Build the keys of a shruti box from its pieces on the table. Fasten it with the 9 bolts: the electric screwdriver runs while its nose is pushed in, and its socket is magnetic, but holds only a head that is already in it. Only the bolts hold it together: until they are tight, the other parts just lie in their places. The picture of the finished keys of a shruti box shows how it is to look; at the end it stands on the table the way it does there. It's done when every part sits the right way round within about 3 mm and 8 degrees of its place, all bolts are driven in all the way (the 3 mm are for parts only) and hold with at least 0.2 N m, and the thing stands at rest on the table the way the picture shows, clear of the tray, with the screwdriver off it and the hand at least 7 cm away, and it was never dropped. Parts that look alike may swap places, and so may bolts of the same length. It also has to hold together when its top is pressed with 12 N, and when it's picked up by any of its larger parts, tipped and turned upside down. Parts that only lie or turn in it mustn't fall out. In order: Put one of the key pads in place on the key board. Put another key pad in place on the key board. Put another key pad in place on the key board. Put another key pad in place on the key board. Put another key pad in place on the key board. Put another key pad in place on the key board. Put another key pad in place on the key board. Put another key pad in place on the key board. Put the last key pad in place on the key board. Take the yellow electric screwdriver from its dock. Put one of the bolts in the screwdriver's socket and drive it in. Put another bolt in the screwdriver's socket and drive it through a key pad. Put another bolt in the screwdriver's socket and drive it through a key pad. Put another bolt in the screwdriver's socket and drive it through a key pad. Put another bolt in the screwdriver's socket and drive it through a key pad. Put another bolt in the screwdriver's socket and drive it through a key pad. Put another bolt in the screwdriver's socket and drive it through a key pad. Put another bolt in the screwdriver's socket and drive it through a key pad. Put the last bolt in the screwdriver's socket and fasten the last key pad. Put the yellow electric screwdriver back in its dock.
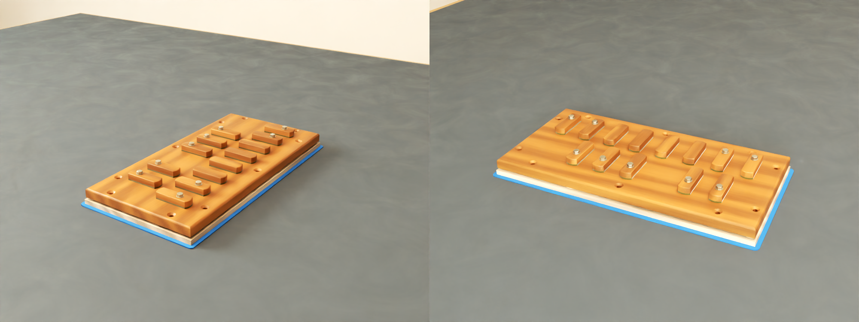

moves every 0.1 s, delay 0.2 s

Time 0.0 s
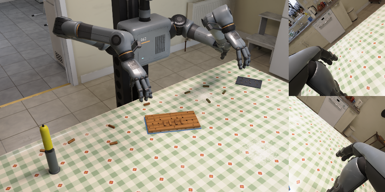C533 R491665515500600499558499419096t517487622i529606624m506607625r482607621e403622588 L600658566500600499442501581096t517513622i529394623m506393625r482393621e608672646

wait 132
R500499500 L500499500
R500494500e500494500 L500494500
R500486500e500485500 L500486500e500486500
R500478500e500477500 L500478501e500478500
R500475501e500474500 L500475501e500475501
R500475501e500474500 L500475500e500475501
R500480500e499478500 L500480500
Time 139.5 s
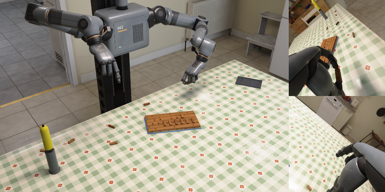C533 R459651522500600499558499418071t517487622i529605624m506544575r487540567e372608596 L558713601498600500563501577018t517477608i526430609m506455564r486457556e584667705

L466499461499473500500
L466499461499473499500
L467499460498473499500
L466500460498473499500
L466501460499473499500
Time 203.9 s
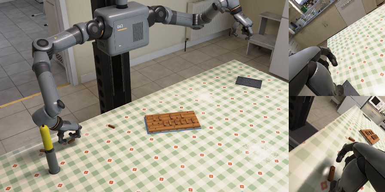C533 R410733517500600500579500561029t517515608i527577609m506544575r487540566e378645575 L630659636501600498423502563029t517485608i527422609m506456575r487460567e581663718

R500505500
R500505500
R500505500500500499500
R500505501
R501505501
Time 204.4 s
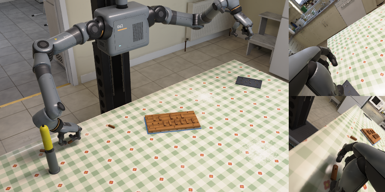C533 R410736517501600500579499561029t517515608i527577609m506544575r487540566e378646574 L630659636501600498423502563029t517485608i527422609m506456575r487460567e581663718

R500505500
R500505500
R500500500t500499500
hold
hold
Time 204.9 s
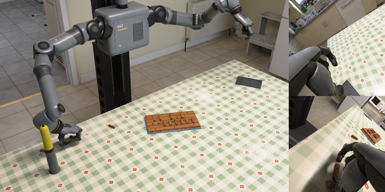C533 R410737517501600500579499561029t517515608i527578609m506544575r487540566e378647574 L630659637501600498423502563029t517485608i527422609m506456575r487460567e581663718

hold
hold
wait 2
Rt500502500i500498500
Rt500503500i500497500
R500501500t500508499i499493498m500500497r500500497
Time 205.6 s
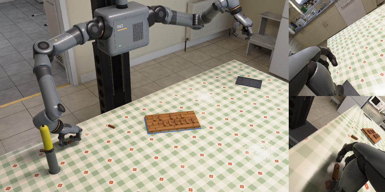C533 R410737517501600500579499561029t518515608i527577609m506544575r487540566e378647574 L630659636501600498423502563029t517485608i527422609m506456575r487460567e581663718

Rt500512498i499489497
R500501500t500511498i499490497m500500497r500500497
Rt501509498i500492498m500500497r500500497
Rm500500497r500500497
Rt501509498i499492498m500500497
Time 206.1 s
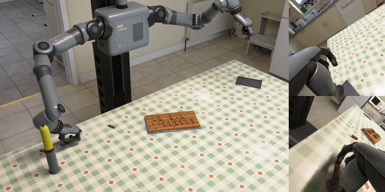C533 R410737517501600500579499561018t517522607i526571607m506544571r487540563e378647574 L630659636501600498423502563029t517485608i527422609m506456575r487460567e581663718

R500499500t501510498i499491498m500500497r500500497
R500497500m500500497
R500493500t502510497i499490497m500500497r500501497
R500489500t502511497i499489496m500500497
R500488500m500500497r500501498
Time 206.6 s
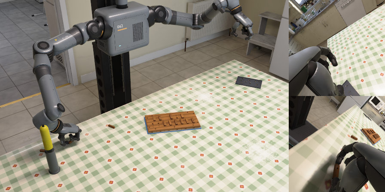C533 R410736517501600500579499561017t516523608i526570608m506544567r487541559e378646575 L630659636501600498423502563029t517485608i527422609m506456575r487460567e581663718

R500489500m500501498r500501499
R499493500t503511496r500501499
Rr500501499
hold
hold
